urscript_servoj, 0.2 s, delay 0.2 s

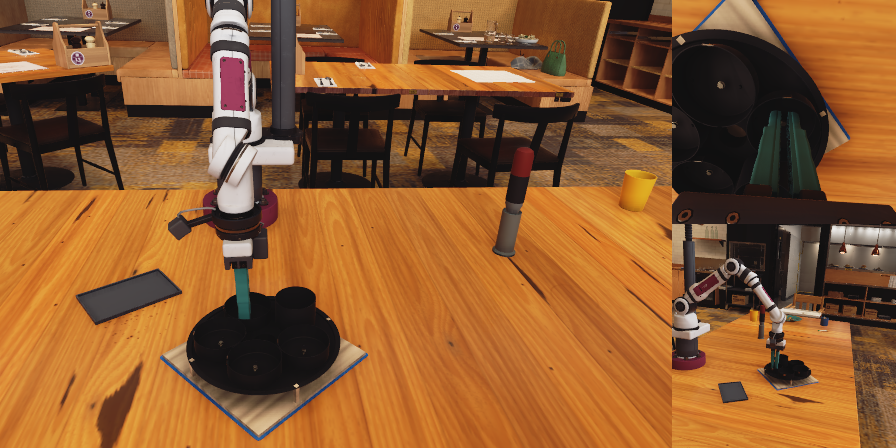R joints -2 45 95 -10 48 -102, 435 22 44, 0 3 -100, -100 1 0, 6. Camera 1101 59 519, -89 13 -44, 13 99 4
servoj([-0.0360, 0.7861, 1.6502, -0.1762, 0.8331, -1.7724])
rq_move(236)

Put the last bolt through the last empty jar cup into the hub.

servoj([-0.0508, 0.7664, 1.6977, -0.1816, 0.7703, -0.8541])
rq_move(255)
